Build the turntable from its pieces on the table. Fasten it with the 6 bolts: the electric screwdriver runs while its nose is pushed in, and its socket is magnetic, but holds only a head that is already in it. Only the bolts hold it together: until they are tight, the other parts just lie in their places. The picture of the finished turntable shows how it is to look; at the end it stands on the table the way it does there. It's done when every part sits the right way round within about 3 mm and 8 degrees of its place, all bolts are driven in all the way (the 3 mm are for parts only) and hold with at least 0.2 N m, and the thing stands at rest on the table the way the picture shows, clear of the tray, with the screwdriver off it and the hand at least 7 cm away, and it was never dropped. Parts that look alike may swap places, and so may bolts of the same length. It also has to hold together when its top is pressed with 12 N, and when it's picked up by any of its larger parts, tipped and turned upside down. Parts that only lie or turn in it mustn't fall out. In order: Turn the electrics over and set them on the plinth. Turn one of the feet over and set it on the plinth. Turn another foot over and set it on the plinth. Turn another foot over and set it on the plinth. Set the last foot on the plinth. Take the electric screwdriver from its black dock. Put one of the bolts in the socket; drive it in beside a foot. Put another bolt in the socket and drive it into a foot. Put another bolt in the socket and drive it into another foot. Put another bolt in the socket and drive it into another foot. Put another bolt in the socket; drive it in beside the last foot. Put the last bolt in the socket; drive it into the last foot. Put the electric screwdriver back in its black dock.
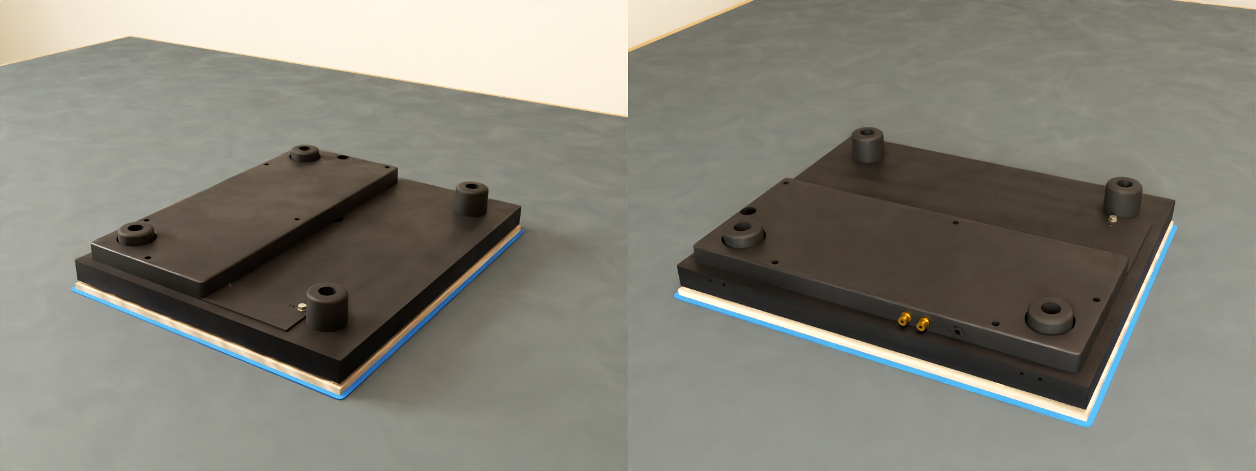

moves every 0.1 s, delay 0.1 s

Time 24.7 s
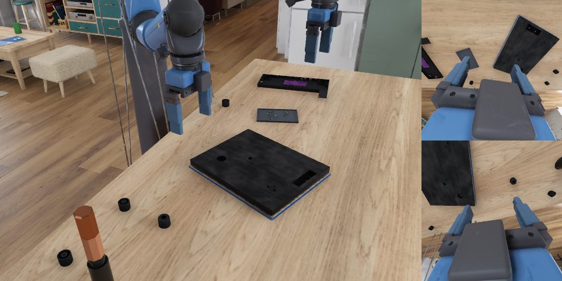C532 R488597430500600500442500418094e457562500 L573584496499600499442499419094e535544564

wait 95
R501501503 L502501502500499500500
R502503508 L504504506500497500500
R504507515 L508508512500493500500
R506510522 L513512518500489500500
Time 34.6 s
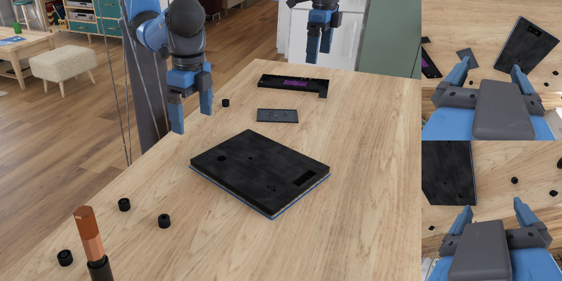C532 R488598432500600500442500418094e457562501 L574585497499600499445499417094e536544565

R507512527 L518517525500486500500
R508512530 L522520532500483500500
R507510527 L524522536500480500500
R505508521 L524523537500479500500
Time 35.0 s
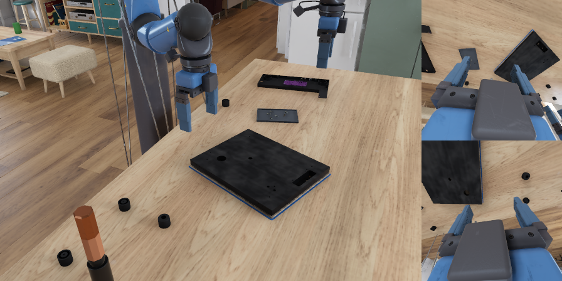C532 R492604444500600500442499418094e455565510 L583593509499600499466499406094e537549572

R502506513 L524524539500478500500
R500504506 L524525540500478499500
R500501502 L521525542501478499500
R500500501 L518524543501478500500
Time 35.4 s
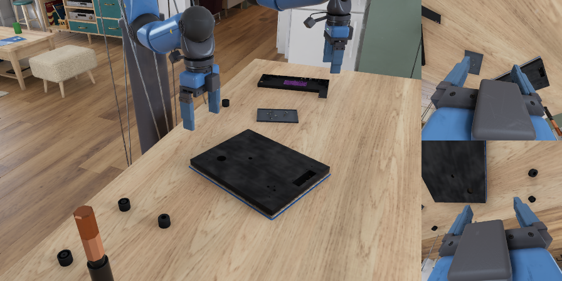C532 R493606449500600500442500418094e453567515 L594604526499600499499499400094e539554583

L516522544500477500500
L516520545500477500500
L515520545500477499500
L514521546501477499500
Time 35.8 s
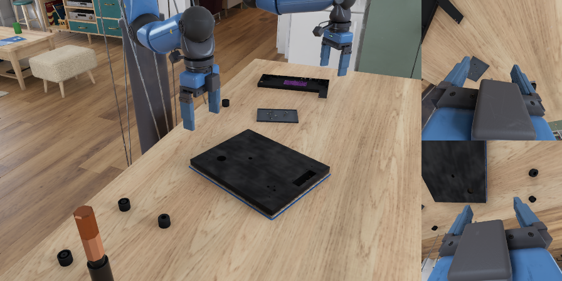C532 R493606449500600500442500418094e453567515 L602614546499600499534499406094e538558593

L512519547501477500500
L509517548500476500500
L507516547500476499500
L506518545501476500500
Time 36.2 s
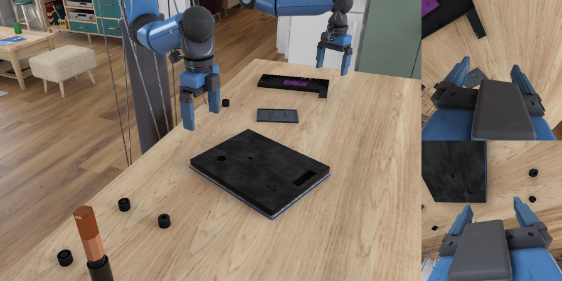C532 R493606449500600500442500418094e453567515 L607622567499600499565500424094e536561603

L506519546501475500500
L505518548500475500500
L502518550500475499500
L501517551501474499500
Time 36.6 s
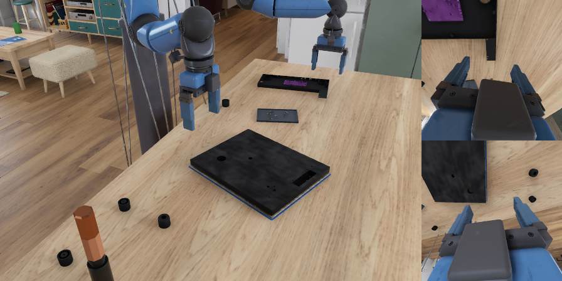C532 R493606449500600500442500418094e453567515 L610631588499600499589500455094e534563610

L498517551501474500500
L497515551501474500500
L496515551501473500500
L495514549501472500500
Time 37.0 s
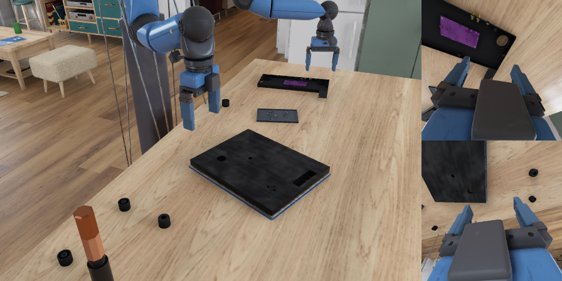C532 R493606449500600500442500418094e453567515 L610638611499600499600501494094e531565616

L493512549501472500500
L489510550501472499500
L487510550501472499500
L486509549500471500500
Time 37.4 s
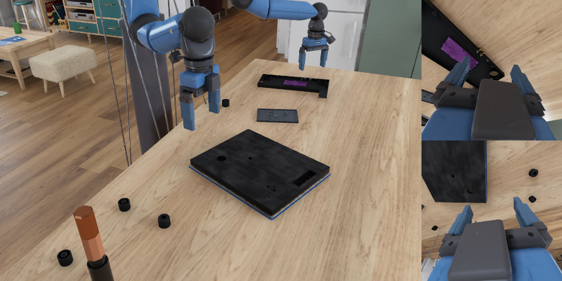C532 R493606449500600500442500418094e453567515 L606644633500600499593500537094e529565622

L486507549500471500500
L485505550501471500500
L484505549501472500500
L484507545501472500500
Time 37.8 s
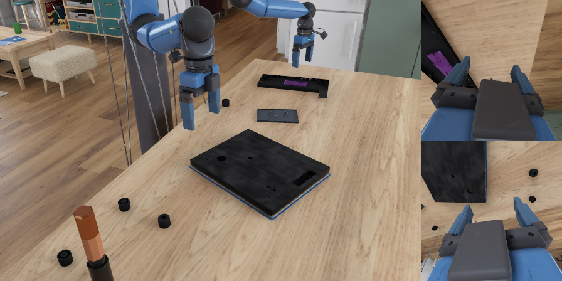C532 R493606449500600500442500418094e453567515 L600647655500600499568501574094e528565627

L486506539501475500500
L488503533501480500500
L491501525501486501500
L494500517501490501500
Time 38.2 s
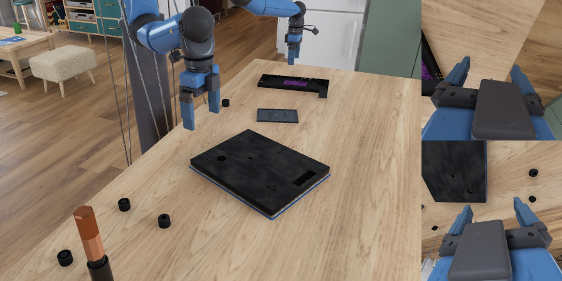C532 R493606449500600500442500418094e453567515 L594649672500600499538501592094e528564632

L497499509501494500500
L499499503
L500500501500500500500
hold
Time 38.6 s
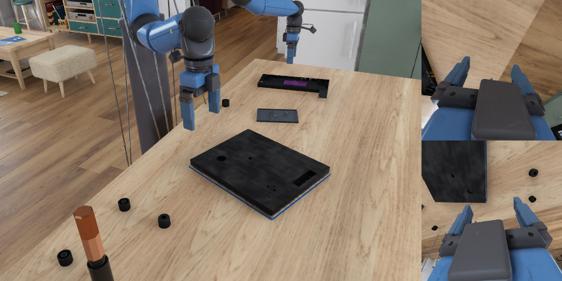C532 R493606449500600500442500418094e453567515 L593649675500600500531500595094e529564634

hold
hold
B500496500
B500488500
B500477500
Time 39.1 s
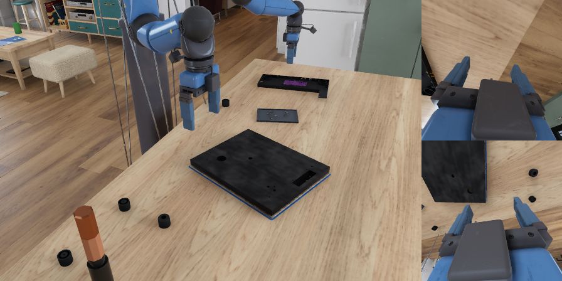C532 R493606449500600500442500418094e452567515 L593649675500600499532501595094e529564634

L498497497 B500467500
B500458500
B500452500
B500447500
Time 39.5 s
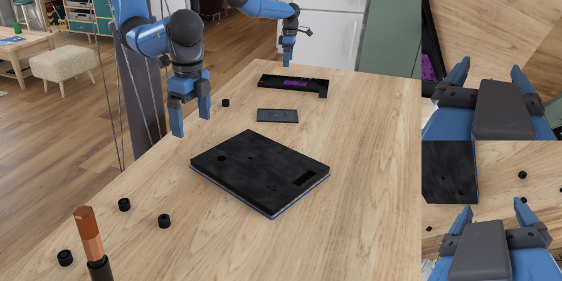C532 R485606438500600499442499418094e445567504 L586649664500600499532501595094e521564623

B500444500
B500444500
B500447500
B500451500
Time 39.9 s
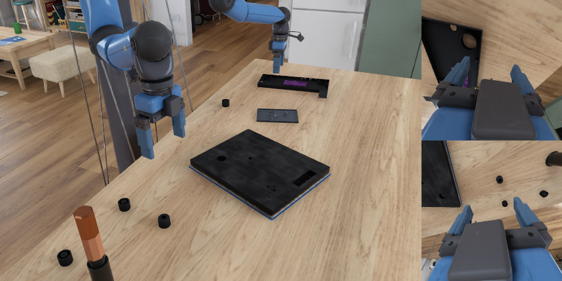C532 R471606417500600500442500418094e431567484 L571649644500600499532501595094e507564603

B500456500
B500464500
B500474500
B500485500
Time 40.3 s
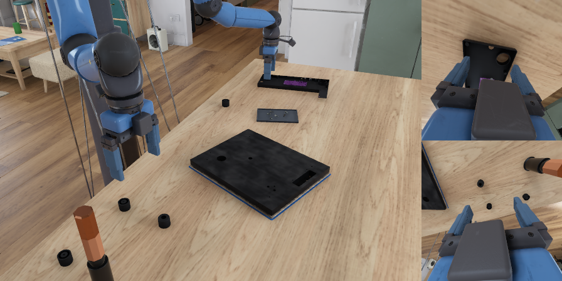C532 R459606401500600500442500418094e419567468 L560648627500600500532500595094e496564587

hold
hold
hold
hold
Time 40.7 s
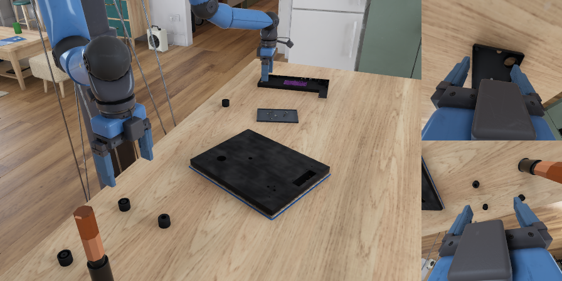C532 R457606398500600500442500418094e417567465 L558649624500600500532500595094e494564584

hold
hold
hold
hold
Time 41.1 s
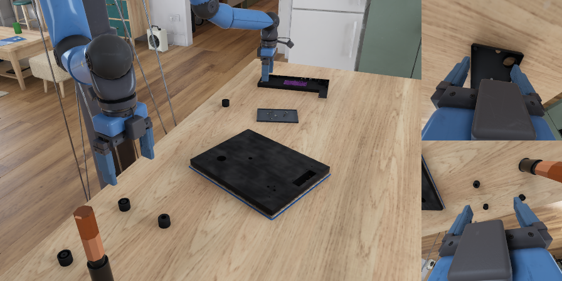C532 R457606398500600500442500418094e417567465 L558649625500600500532501595094e494564584

hold
hold
hold
hold
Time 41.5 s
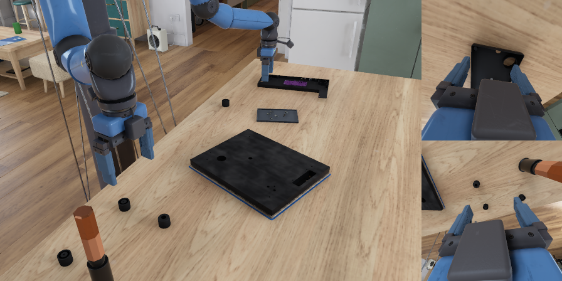C532 R457606399500600500442500418094e417567465 L558649625500600499532501595094e494564584

hold
hold
hold
hold
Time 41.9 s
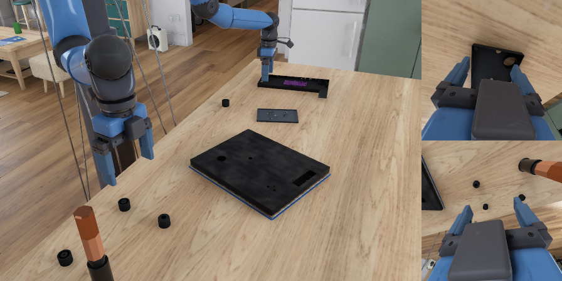C532 R457606398500600500442500418094e417567465 L558649624500600500532501595094e494564584

hold
hold
hold
hold
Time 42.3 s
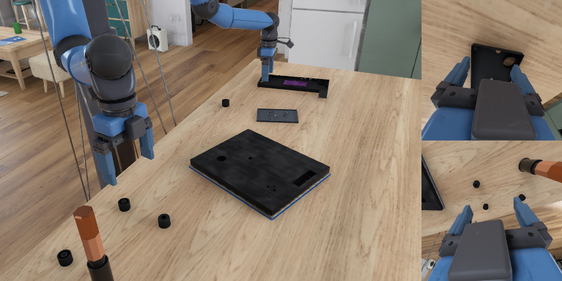C532 R457606398500600500442500418094e417567465 L558649625500600499532501595094e494564584

hold
hold
hold
hold
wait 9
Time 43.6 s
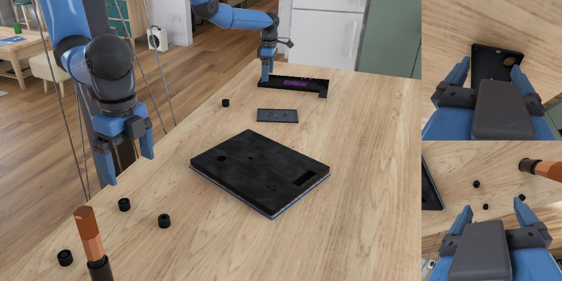C532 R457606398500600500442500418094e417567465 L558649625500600499532501595094e494564584

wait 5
L500498500
L501496500
L501497499
L500499497
L499500496
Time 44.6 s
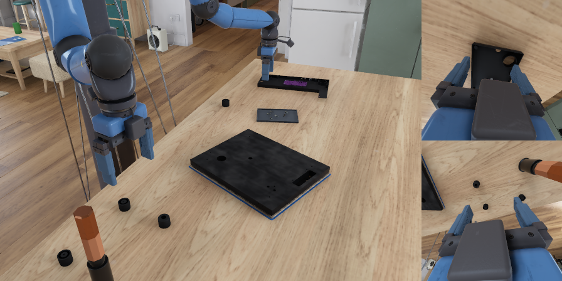C532 R457606398500600500442500418094e417567465 L558648624500600500532501595094e494564584

L498500497
L497501498
L497503498
L498504498
